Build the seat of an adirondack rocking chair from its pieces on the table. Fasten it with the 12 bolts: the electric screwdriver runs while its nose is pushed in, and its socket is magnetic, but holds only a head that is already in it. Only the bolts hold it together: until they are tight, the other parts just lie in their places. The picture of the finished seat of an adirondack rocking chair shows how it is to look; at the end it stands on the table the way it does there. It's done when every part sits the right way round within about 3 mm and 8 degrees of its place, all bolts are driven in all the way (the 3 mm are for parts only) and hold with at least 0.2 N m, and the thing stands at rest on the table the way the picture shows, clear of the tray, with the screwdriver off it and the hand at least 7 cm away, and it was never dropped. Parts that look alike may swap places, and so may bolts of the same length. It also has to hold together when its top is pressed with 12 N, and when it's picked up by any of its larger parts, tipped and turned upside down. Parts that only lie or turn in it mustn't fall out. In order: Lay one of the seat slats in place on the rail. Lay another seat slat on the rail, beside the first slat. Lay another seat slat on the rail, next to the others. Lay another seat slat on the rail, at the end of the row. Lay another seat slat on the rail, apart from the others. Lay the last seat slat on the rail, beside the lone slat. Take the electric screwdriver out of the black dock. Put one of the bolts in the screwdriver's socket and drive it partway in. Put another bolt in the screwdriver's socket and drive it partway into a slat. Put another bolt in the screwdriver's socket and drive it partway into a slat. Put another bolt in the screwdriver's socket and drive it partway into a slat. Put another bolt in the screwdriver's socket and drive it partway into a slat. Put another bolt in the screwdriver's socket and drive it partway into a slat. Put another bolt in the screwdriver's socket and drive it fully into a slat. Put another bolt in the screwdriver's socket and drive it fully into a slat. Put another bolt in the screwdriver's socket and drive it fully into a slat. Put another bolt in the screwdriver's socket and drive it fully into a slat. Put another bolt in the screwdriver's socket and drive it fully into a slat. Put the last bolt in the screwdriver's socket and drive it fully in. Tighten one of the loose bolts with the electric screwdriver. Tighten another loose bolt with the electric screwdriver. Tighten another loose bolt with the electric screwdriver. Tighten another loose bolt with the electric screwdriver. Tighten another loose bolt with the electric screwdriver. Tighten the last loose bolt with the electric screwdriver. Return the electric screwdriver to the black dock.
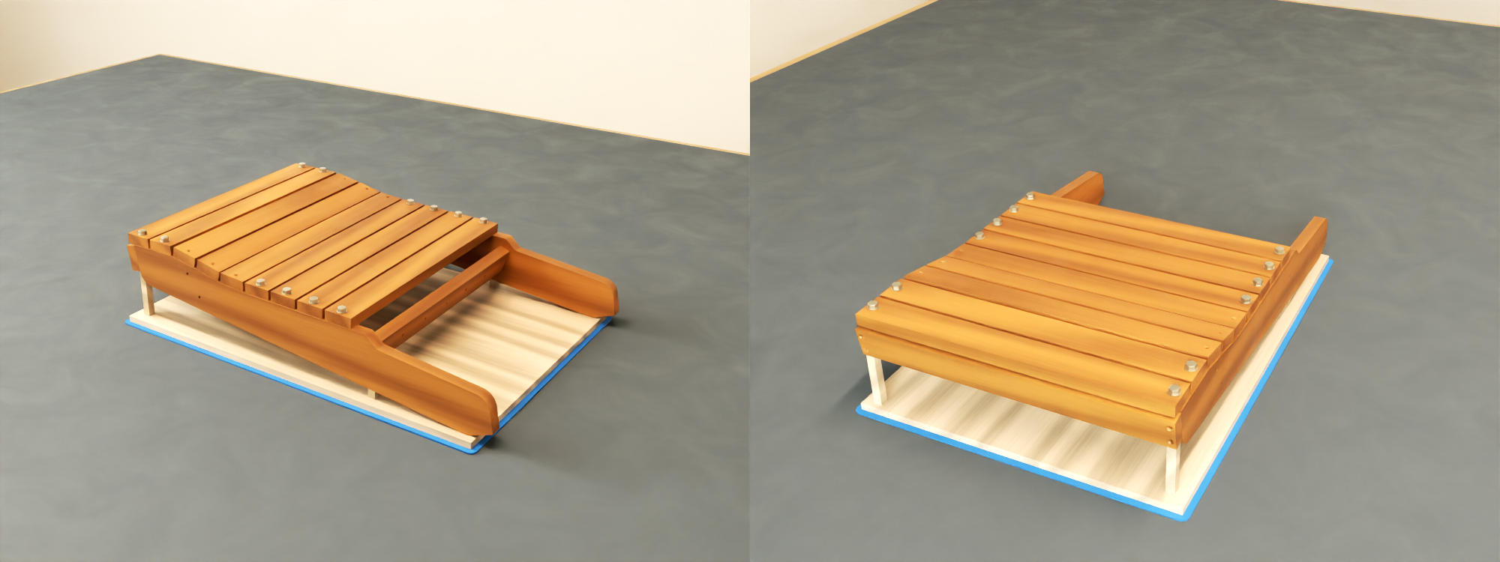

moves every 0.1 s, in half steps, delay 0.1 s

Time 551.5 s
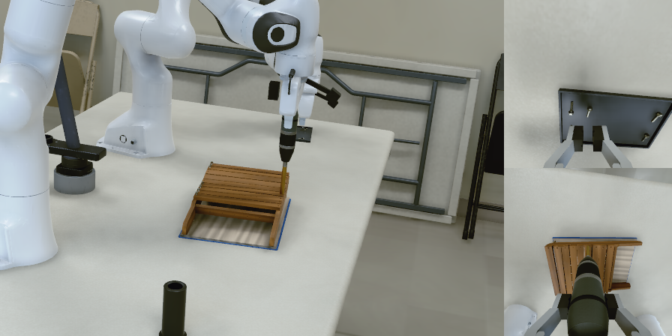C520 R531628686500600501486501401036e435531630 L552680865500600500499500400010e479545837

hold
hold
hold
hold
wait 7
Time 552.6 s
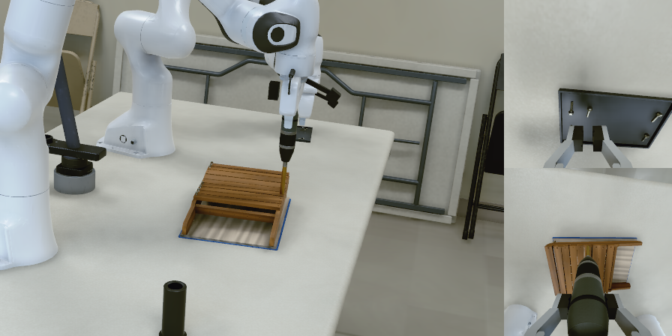C520 R531628686500600501486501401036e435531630 L552680865500600500499500400010e479545837

hold
hold
hold
L498506500
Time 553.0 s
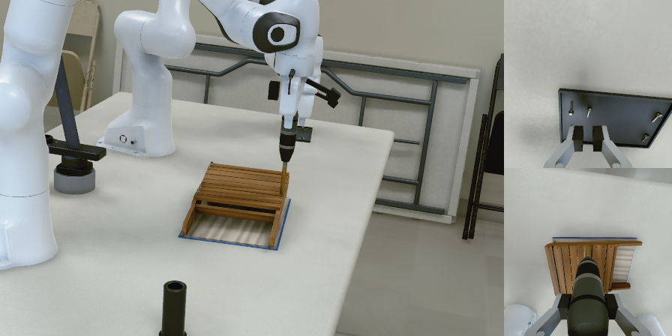C520 R531628686500600501486501401036e435531630 L552680865500600500499500400010e479545837

L498514498
L498520498
L500520500
L500516500
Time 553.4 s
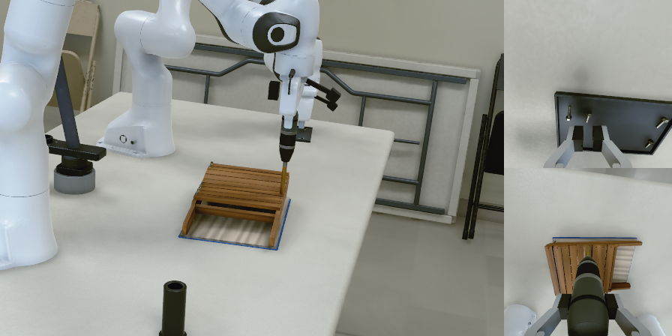C520 R531628686500600501486501401036e435531630 L552683865500600500499500400010e480546838

L500512500
hold
L500506500
hold
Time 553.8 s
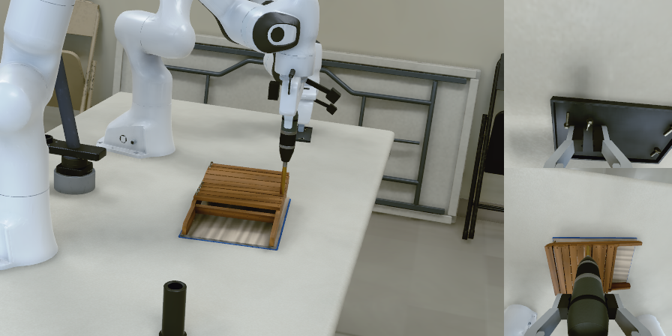C520 R531628686500600501486501401036e435531630 L552685865500600500499500400010e481548839

hold
hold
L500498500500500500490
hold
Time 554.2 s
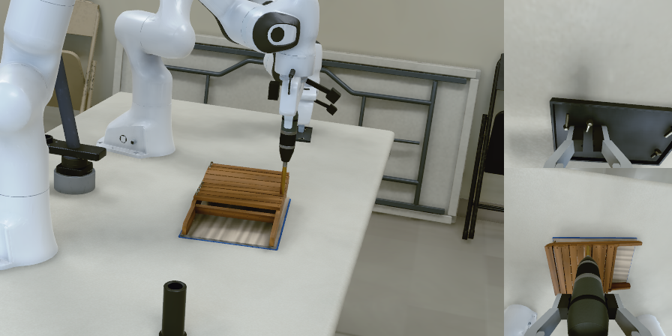C520 R531628686500600501486501401036e435531630 L552685865500600500499500400010e481548839

hold
hold
hold
hold
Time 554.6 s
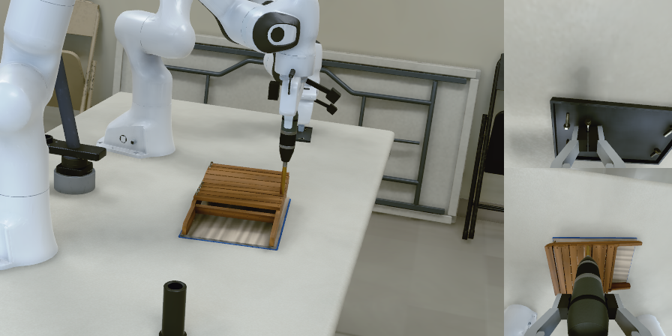C520 R531628686500600501486501401036e435531630 L552685865500600500499500400001e481548839

hold
hold
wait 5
L500496500
L500486498
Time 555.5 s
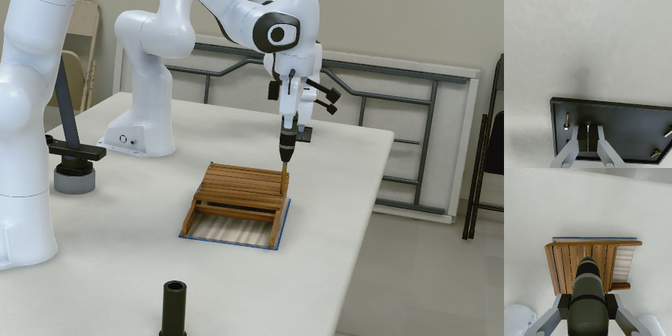C520 R531628686500600501486501401036e435531630 L552685865500600500499500400001e481548839

L497474490498492500500
L494466470492472504500
L489466448487452511500
L488472429481434517500
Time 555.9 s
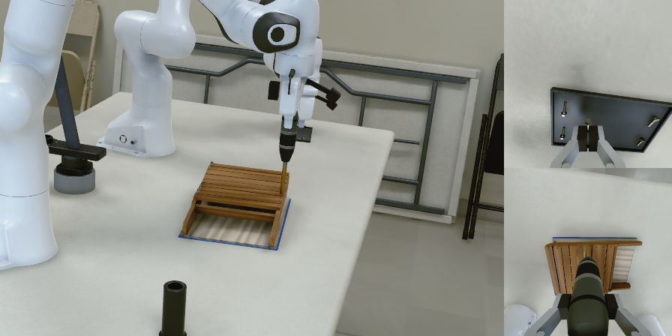C520 R531628686500600501486501401036e435531630 L551680862500600497509497400001e479544836

L486480415479422523500
L485484409479420527500
L485484407482420531500
L485484407484422537500
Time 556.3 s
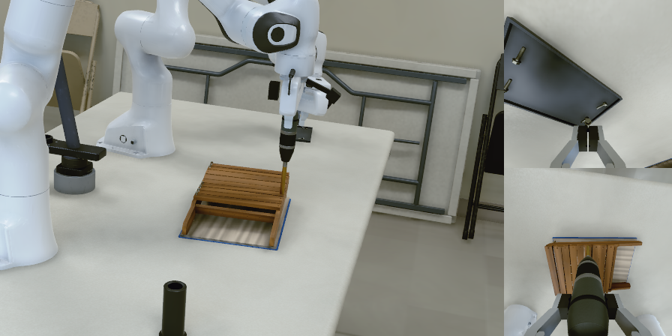C520 R531628686500600501486501401036e435531630 L548675845491598480561490422001e478539830

L485484407486424541500
L483484411486424543500
L483482413488426547500
L483482411491428551500
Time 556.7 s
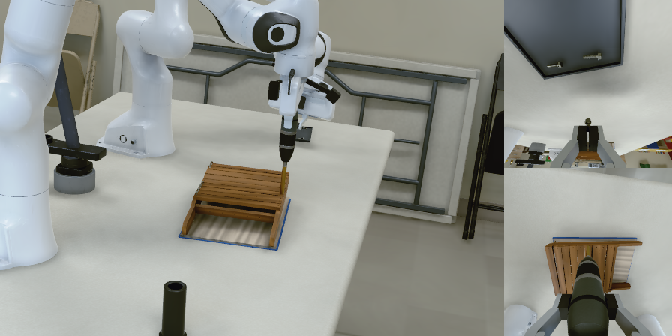C520 R531628686500600501486501401036e435531630 L545672825481590461595508471001e478537823

L483484411493430554500
L485482413495434556500
L485482413495436560500
L485480411497440564500
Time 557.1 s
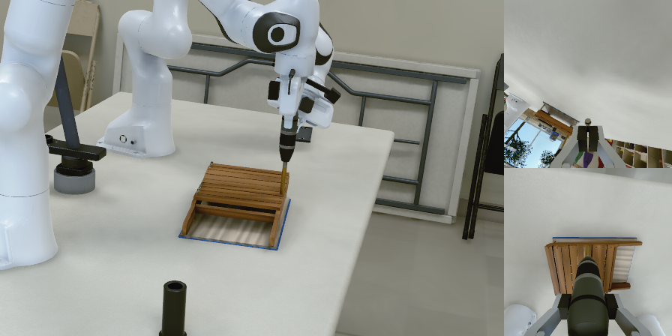C520 R531628686500600501486501401036e435531630 L541668806473579445587545521001e480536819

R500496500 L483480409497442566500
R500486500 L483482409500446568500
R498470506 L483484409502450572500
R499448518 L483484409502454576500
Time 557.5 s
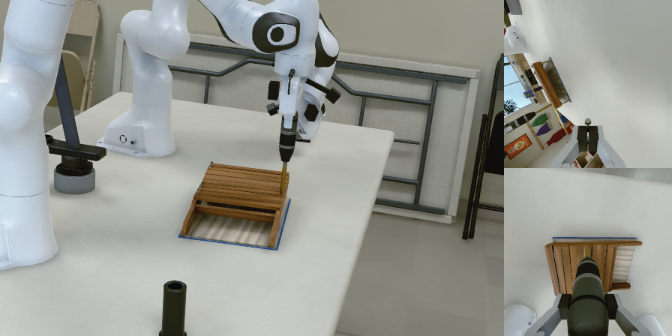C520 R531627686501600501486501401036e434531630 L538664787466563430538577551001e483536815

R498440538 L483484411504458576500
R497442562 L483484413504460578500e522514497
R494456582 L483484411506464580500
R495468592 L485482413506470582500
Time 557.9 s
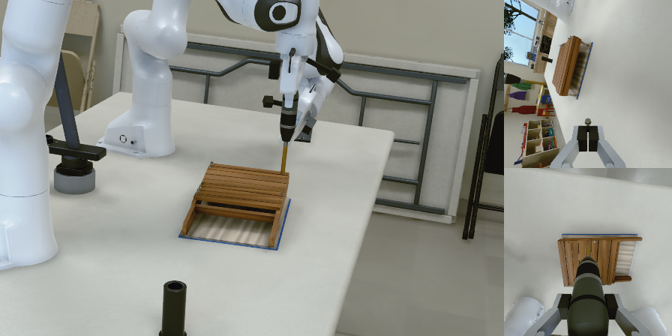C520 R530616694501600501486501401036e433531632 L534660767460543419472578556001e487539813

R495474596 L485478413506474582500
R497472596 L486480415506478582500
R497468594 L486482419506484576500
R497466590 L487486435505490564500
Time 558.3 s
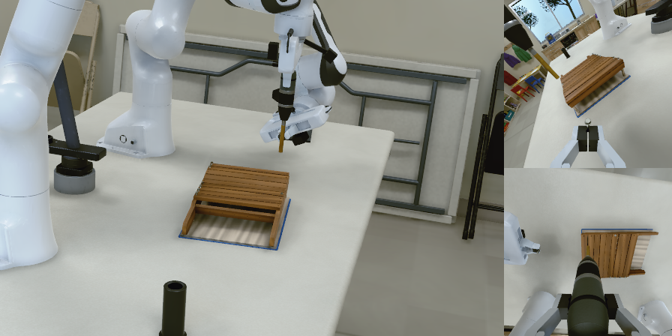C520 R529610714500600500486500401036e439535638 L531656748457522412422540548001e492542810

R496468580 L492490452504492548500
R497476562 L494494468504496532500
R498486542 L497496480501498520500
R499500524 L497498490501498512500
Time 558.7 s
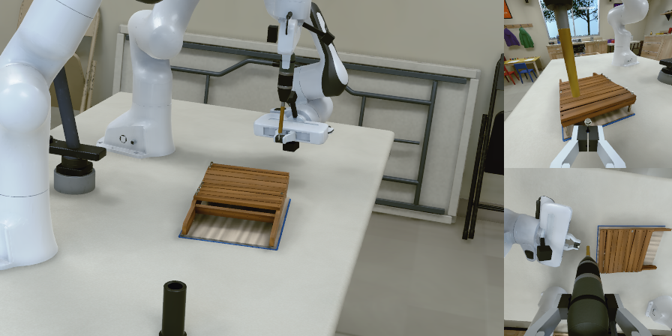C520 R529604731500600500486500401036e444542646 L528654736456509411411505544001e496545808

R499508510 L498500496500498506500
R500510502 L500500498500500502500
R500504502 L500498500
R500500502 L500498500
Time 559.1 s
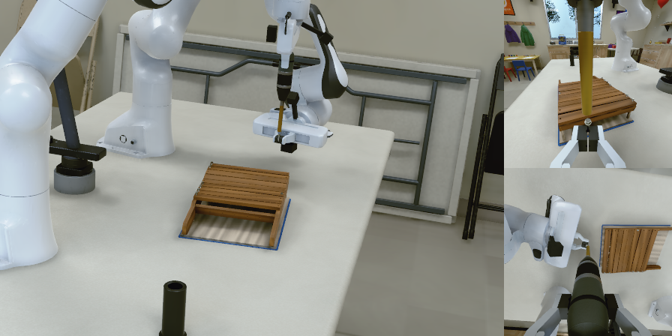C520 R529605735500600501487501401036e445544648 L528654735457507410410500543001e497546808

hold
hold
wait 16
L500500500500500500509
L500498500
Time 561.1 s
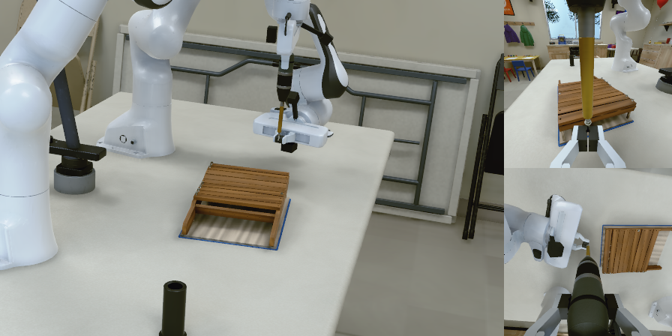C520 R529605735500600501487501401036e445544648 L528653735456507410410500544001e497546808

L500496498
L500494498500500500509
L500494498
L500494500
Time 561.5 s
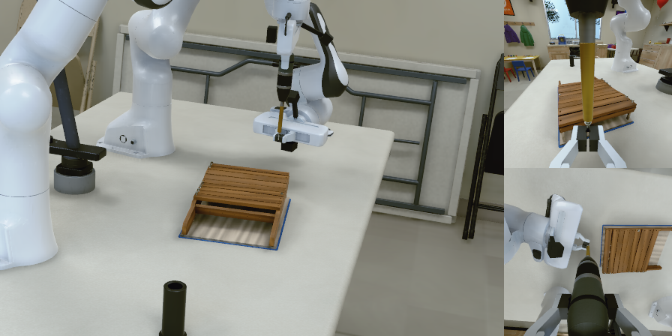C520 R529605735500600501487501401036e445544648 L528653735456507410410500544002e496545808

L500494500
L500492500
L500490500
L500490500
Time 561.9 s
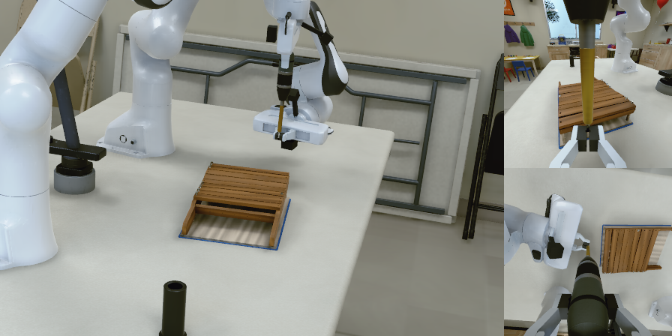C520 R529605735500600501487501401036e445544648 L528651735456507410410500544002e496544807

L500488500500500500509
L500490498
R500504498
L500500500
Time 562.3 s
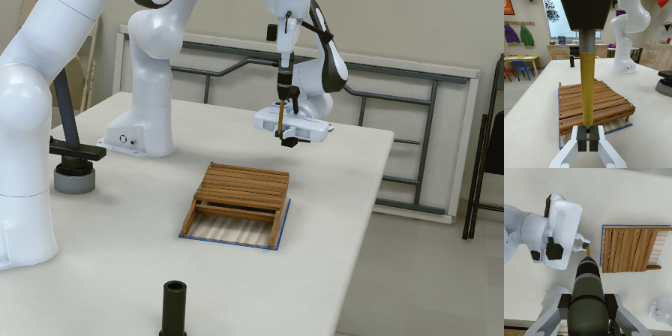C520 R529604735500600501487501401036e445544648 L528650735457507410410500544003e494543807

L500504500
L500506500
hold
hold
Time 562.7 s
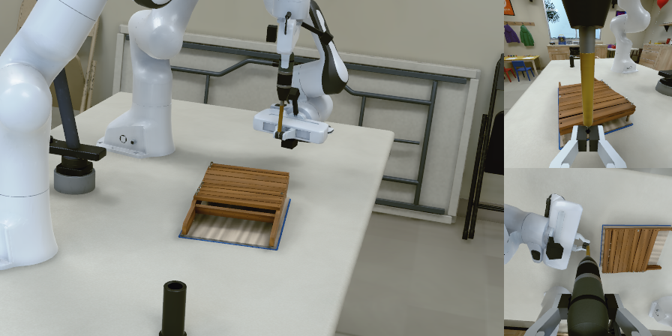C520 R528605735501600501487501401036e445544648 L528651735456507410410500544002e495544807

hold
hold
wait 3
L500494500
L500492500
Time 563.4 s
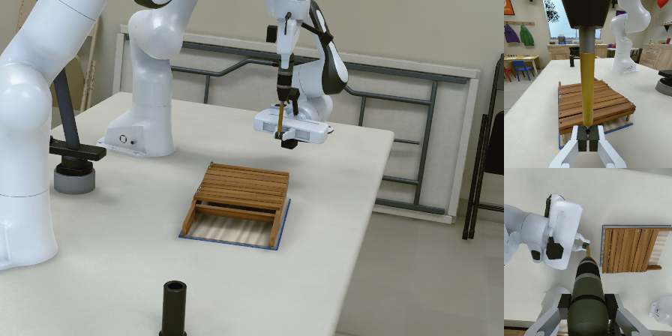C520 R529605735500600501487501401036e445544648 L528651735456507410410500544002e495544807

L500492500
L500492500
hold
L500498500
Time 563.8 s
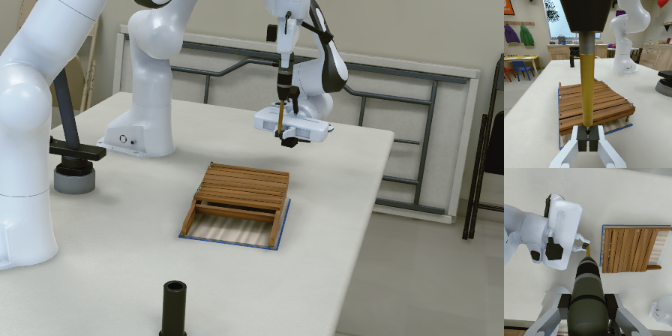C520 R529604735501600501487501401036e445544648 L528650735457507410410500544003e494543807

L500504500
L500506502
hold
hold
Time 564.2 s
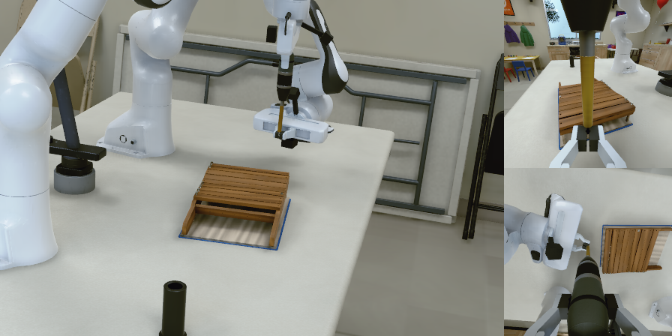C520 R528605735501600501487501401036e445544648 L528651735456507410410500544002e495544807

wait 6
L500500500500500500514
L500500500500500500512
hold
hold
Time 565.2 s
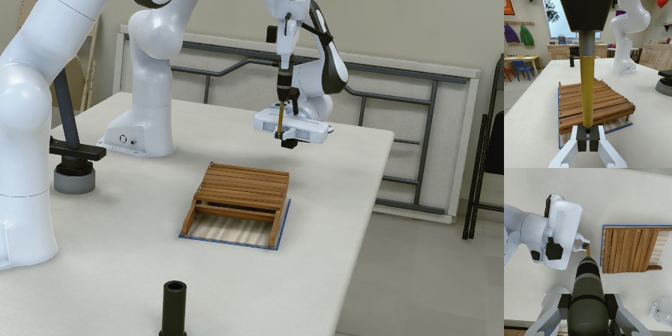C520 R529605735500600501486501401036e445543648 L528651735456507410410500544011e495544807

hold
hold
hold
hold
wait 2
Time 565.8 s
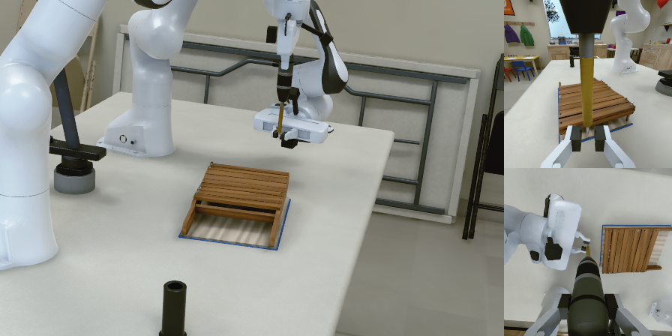C520 R529605735500600501487501401036e445544648 L528651735456507410410500544014e495544807

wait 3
R498498494 L502500506
R493496484 L509500518500500500511
R490498468 L516504537500500494500
R493504450 L519506559499502482500e493500524
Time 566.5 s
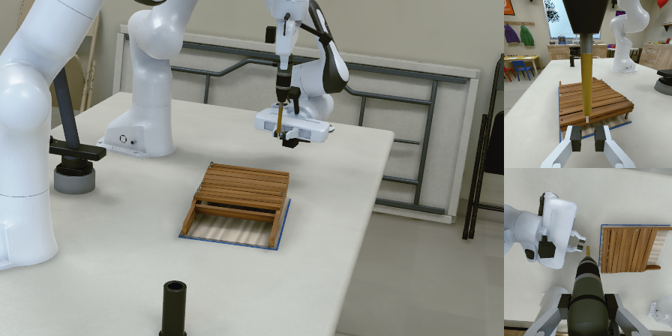C520 R528605733501600501487501401036e444542647 L529651737456507410410500544018e495544808

R498510428 L518514579502506458500
R505516412 L515524595504512432500
R509518405 L511530602504518416500
R507520406 L509532602505524412500
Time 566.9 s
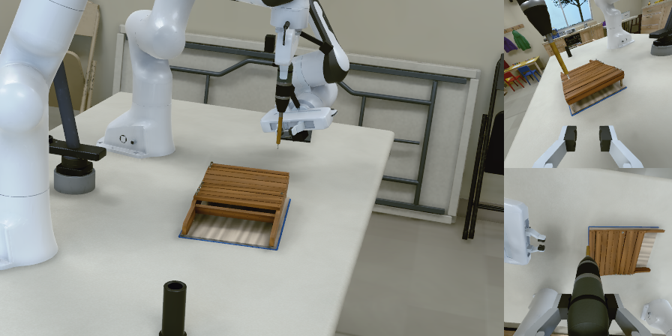C520 R528608716501600501487501401036e438535639 L533655756457525413419533549025e491542812

R505518406 L509532600508532413500
R505518406 L509532600510538415500
R505518410 L509530600510544419500
R506518416 L509526598512548423500
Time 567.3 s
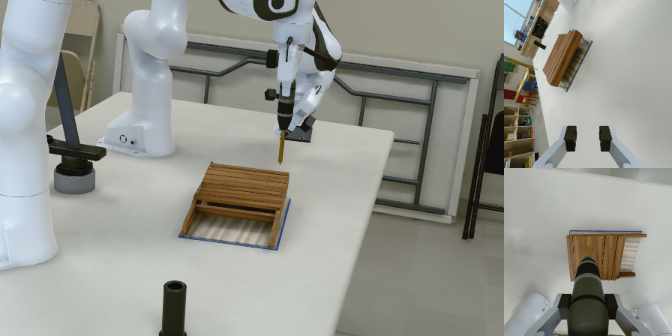C520 R529613696501600501487501401036e432530633 L535662778463555425469569565025e484536812

R506516430 L509526600516554427500
R505512446 L507528600518558431500
R504510468 L509530600519562435500
R501512486 L509530602521568439500
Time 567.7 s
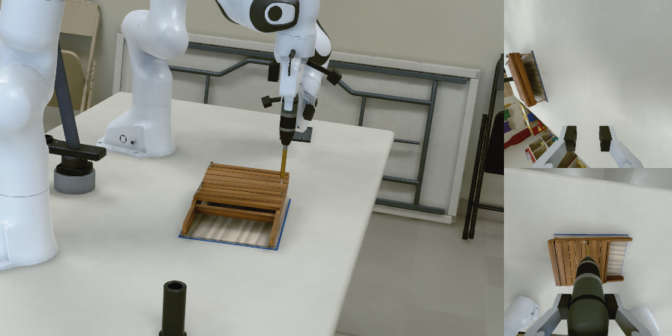C520 R530617682501600501487501401036e428528629 L537667799473579445536561571025e479533812

R500512494 L509528600523572445500
R500508498 L509526600525572451500
R500504500 L507526602528574456500
R500500500 L507526602530574464500e501510526
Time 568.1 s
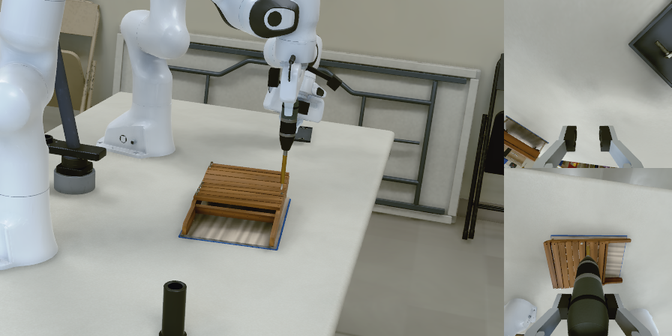C520 R530619681501600501486501401036e429528629 L539673822486595471587526543025e477533814

L509524590529566472500
L508522568525554479500
L506518548519538485500
R500498500 L504512532514524491500
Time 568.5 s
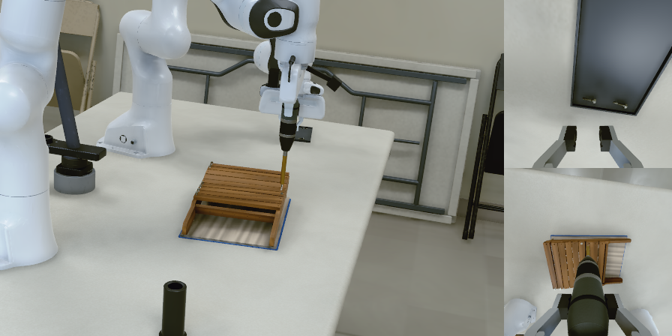C520 R530619681501600501486501401036e429528629 L541678839497600494600503501025e478535820

L503506520510516495500
L501504512506510498500
L500504506
hold
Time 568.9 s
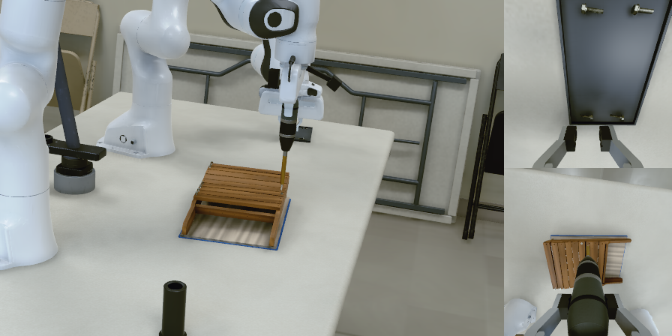C520 R530619681501600501486501401036e429528629 L541679844500600500599500490025e480536821

hold
hold
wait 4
R500502500
R500508498
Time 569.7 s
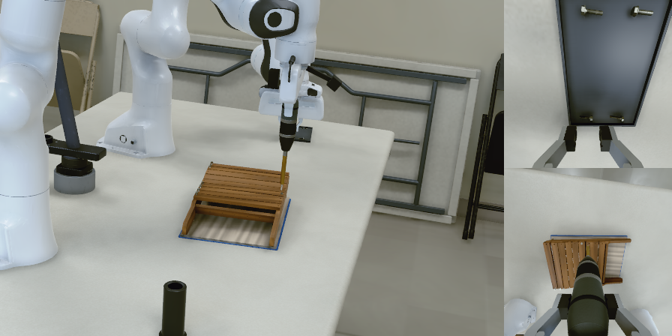C520 R530619681501600501486501401036e429528629 L542679844500600500599500490025e480537821

R500514496
R500514496
R500510496
R500506498
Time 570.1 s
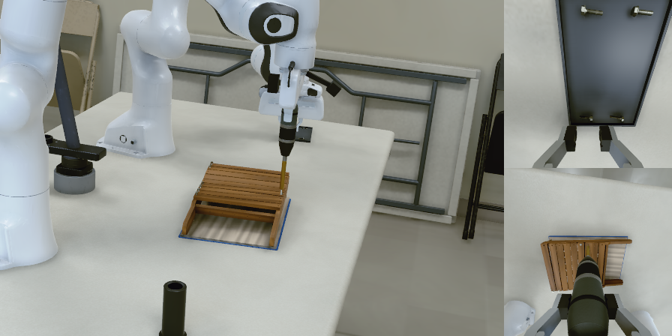C520 R530623680501600501486501401036e430529629 L542679844500600500599500490025e480537821

R500504500
R500504500
R500504500
R500504500
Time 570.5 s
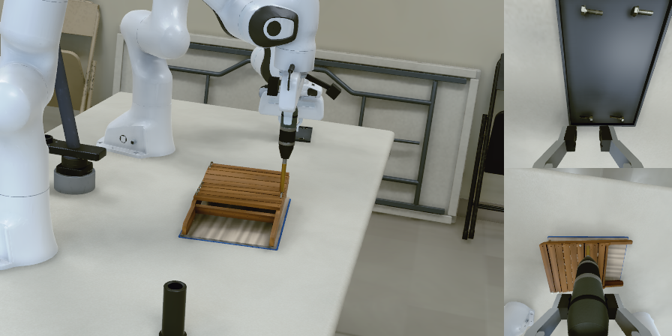C520 R530624680501600501486501401036e430529629 L542679844500600500599500490025e480537821

hold
hold
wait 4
R500498500
R500500500
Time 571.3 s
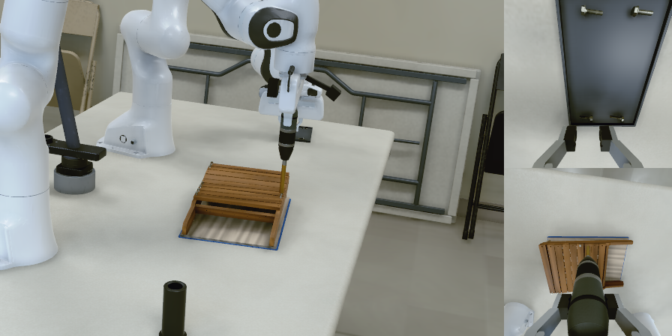C520 R530625680501600501486501401036e431529629 L542679844500600500599500490025e480537821

R500502500
R500504500
R500504500
R500504500
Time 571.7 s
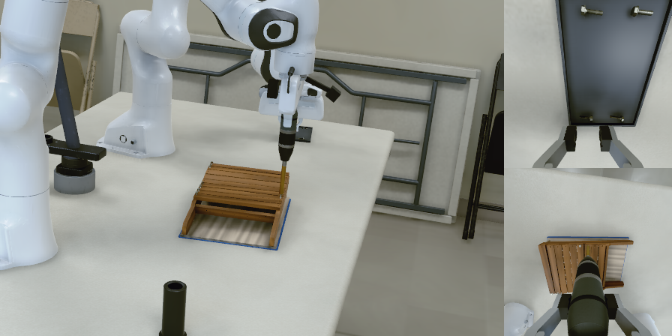C520 R530625680501600501486501401036e431529629 L542679844500600500599500490025e480537821

R500504500
hold
hold
hold
hold
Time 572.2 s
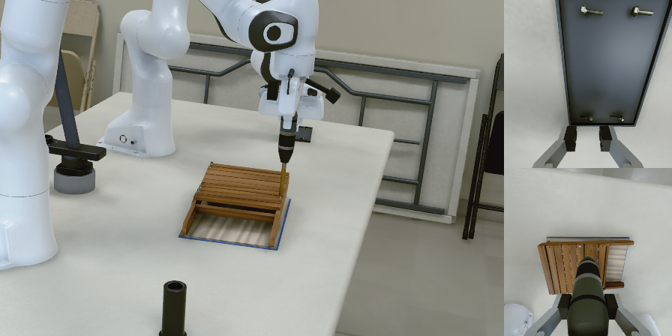C520 R530626680500600501486501401036e431529629 L542679844500600500599500490025e480537821

hold
hold
R500500502
R500500504
R500500504
